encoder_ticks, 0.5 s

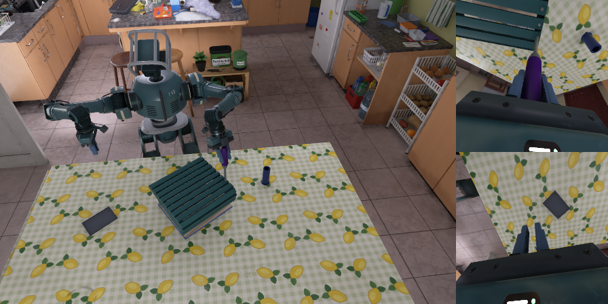R joints 134 67 -107 102 -68 110 -43, 389 -352 351, 0 0 -100, 99 -17 0, 14. L joints 109 27 -90 68 -97 93 -123, 622 199 337, 37 12 -92, -30 95 0, 31. Torso joints 343. Base. Camera 1519 -70 1283, -69 22 -70, 32 95 -2
3573,2808,835,3214,1277,3295,1557,14,3285,2360,1029,2819,943,3104,643,31,343,0,0,2048

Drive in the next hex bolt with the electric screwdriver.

3572,2806,835,3212,1277,3295,1556,14,3259,2362,1064,2821,917,3116,642,1,342,0,0,2048
